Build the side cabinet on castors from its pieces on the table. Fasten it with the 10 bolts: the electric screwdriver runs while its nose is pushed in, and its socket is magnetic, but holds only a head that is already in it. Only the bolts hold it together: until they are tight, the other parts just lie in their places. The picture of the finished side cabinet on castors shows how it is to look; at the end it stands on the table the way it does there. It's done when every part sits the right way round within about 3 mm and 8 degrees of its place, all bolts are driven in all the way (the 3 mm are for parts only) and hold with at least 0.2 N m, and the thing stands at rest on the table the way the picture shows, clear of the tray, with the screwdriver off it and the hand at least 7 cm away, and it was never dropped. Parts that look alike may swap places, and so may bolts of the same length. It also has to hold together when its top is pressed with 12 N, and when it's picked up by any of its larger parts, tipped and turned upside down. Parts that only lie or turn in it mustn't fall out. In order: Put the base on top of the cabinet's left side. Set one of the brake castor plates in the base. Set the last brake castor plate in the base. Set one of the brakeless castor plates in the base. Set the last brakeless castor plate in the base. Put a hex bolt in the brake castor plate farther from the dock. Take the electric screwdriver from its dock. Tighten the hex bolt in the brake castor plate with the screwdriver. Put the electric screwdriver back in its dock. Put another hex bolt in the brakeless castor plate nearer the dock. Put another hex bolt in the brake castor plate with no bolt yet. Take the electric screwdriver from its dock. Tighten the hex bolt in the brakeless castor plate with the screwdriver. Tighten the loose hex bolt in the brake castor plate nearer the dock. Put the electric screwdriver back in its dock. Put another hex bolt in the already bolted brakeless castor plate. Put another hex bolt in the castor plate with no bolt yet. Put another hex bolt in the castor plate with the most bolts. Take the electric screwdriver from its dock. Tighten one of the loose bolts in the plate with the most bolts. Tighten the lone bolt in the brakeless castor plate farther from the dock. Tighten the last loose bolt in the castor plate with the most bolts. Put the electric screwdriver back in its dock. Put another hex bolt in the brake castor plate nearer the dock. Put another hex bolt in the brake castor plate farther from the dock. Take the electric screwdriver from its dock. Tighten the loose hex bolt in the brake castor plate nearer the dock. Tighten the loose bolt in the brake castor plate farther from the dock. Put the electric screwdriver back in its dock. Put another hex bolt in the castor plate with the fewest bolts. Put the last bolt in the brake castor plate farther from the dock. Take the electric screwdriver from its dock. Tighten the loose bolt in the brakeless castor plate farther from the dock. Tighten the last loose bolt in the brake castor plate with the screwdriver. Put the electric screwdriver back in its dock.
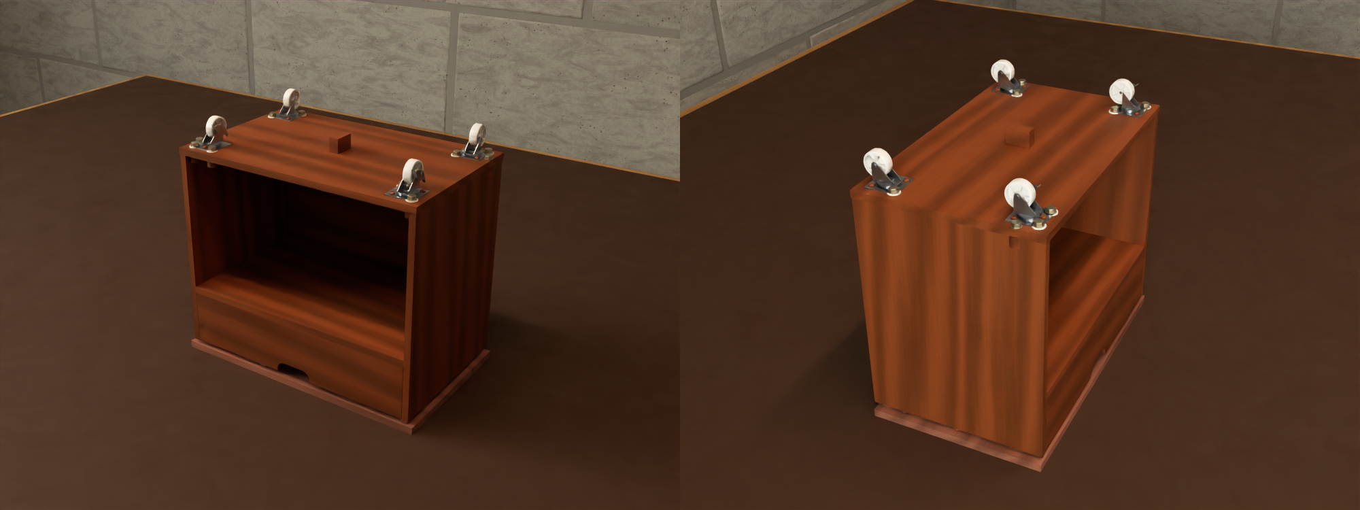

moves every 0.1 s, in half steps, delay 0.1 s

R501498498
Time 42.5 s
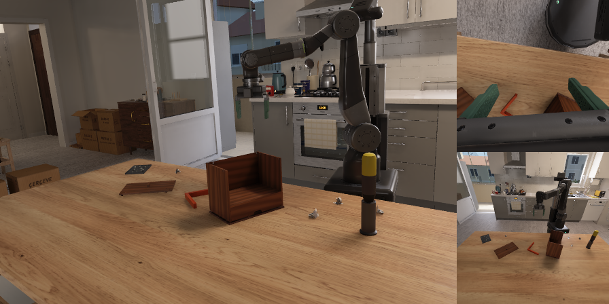C512 R522554642499600499589501454110e610471624

hold
hold
R503500500
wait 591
B499497500
B497488500
B494476500
B492464500
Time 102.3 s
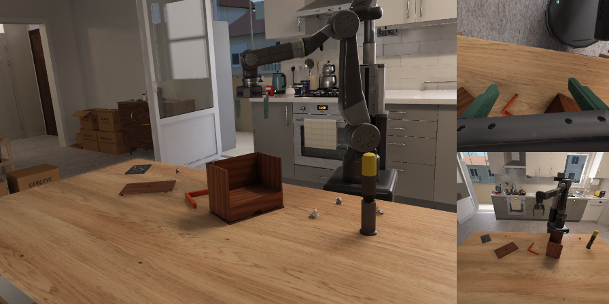C512 R521554643499600499589501454110e608471626

B489454500
B487446500
B486441500
B486439500
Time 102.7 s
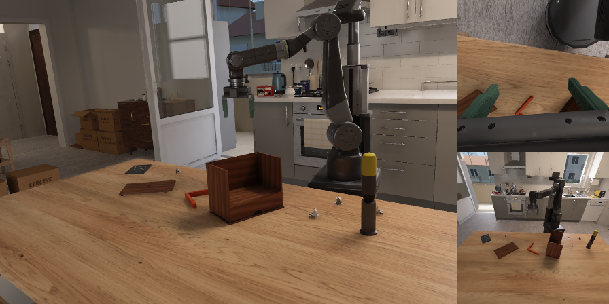C512 R505554656499600499589501454110e593471639

B486441500
B487445500
B488451500
B490460500
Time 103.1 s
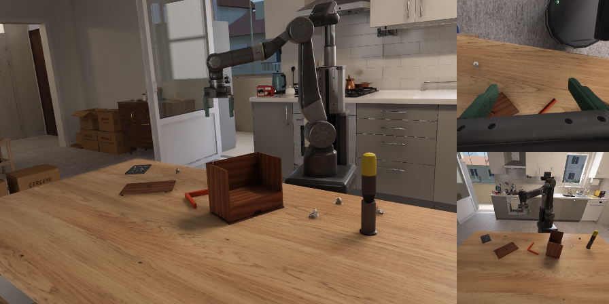C512 R485554674499600499589501454110e573471656

B493471500
B496483500
hold
hold
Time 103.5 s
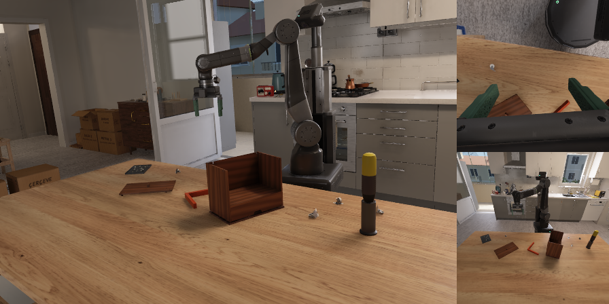C512 R474554683499600499589501454110e563471665

hold
hold
hold
hold
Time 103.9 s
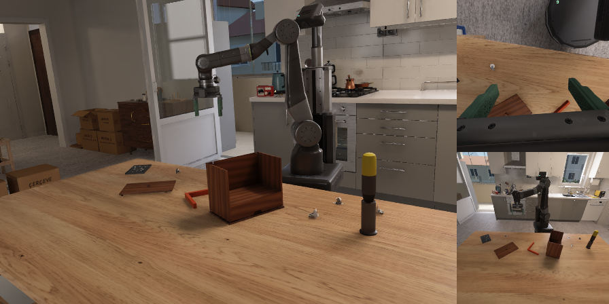C512 R475554683499600499589501454110e562471665

hold
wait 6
R501494493500500500460
R496484482500500500460
R487490465503496500460
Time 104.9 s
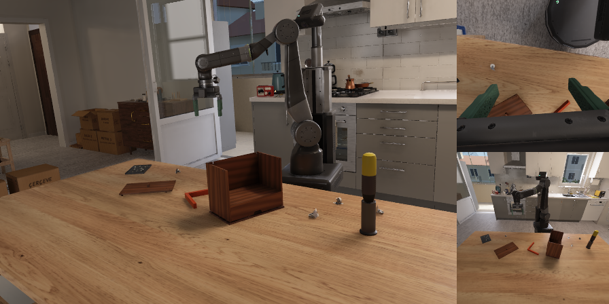C512 R474554683499600499589501454110e562471665

R472510445507492498460
R456528433511488496460
R446538433511488496460
R440542433511488496462
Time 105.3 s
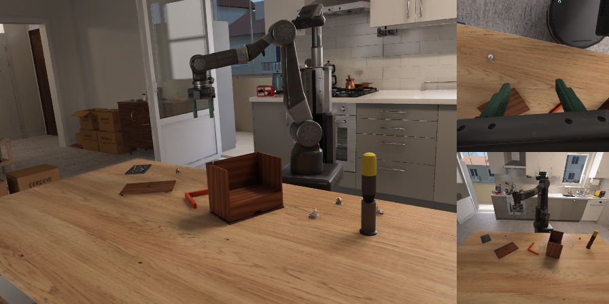C512 R468555672501600504591501459064e556472662

R437544438511486496500
R434544441511486496500
R432544444511488499500
R430546446511488499500
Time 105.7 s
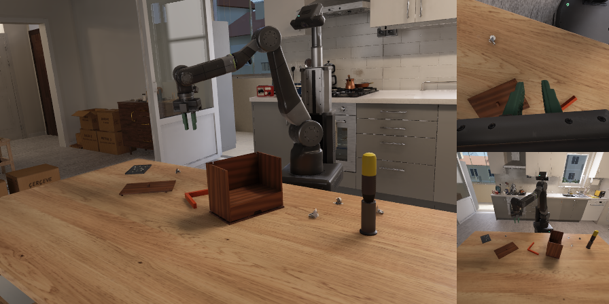C512 R454565658504599513595500469026e539478655

R431546449511486499500
R430546453511486499500
R427548456511486499500
R426550458511486499500
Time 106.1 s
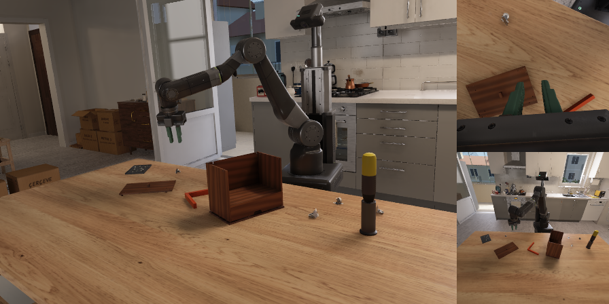C512 R438576647504597522598501478026e522489645

R427552461511486499500
R430554466511486499500
R430558469513486500500
R437560474512488501500
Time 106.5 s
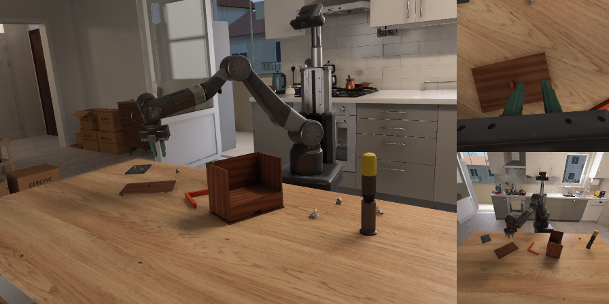C512 R421588638503595531599500489026e505505635

R446562481509488502500
R460558489507490501500
R474552498507492501500
R486540502506494502500
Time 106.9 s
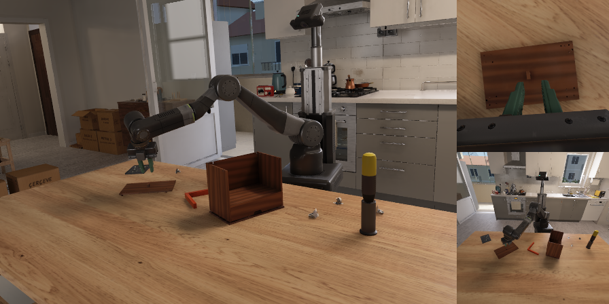C512 R409601633501592539600500497026e495522629

R495528504
R499516504
R502506504
hold
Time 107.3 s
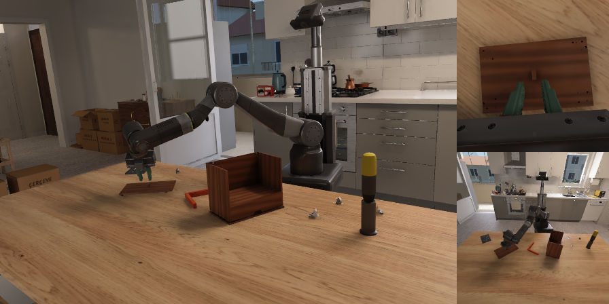C512 R406609634499591541600501500026e492527628

hold
hold
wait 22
R504504505
R506512512
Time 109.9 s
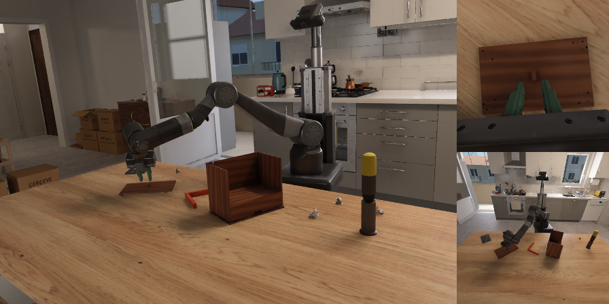C512 R406609634499591541600501500026e492527628

R507518518
R505520516
R505520514
R504516511
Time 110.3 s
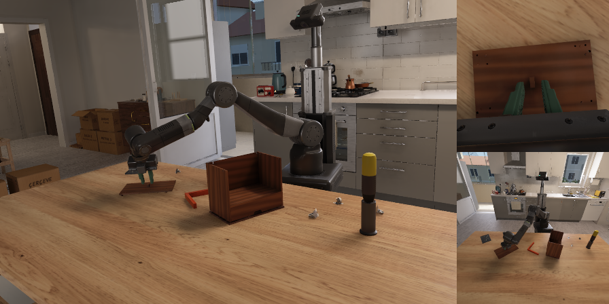C512 R407614637499591541600501500026e492526629

R504510508
R502506504
R500502503
R500500503
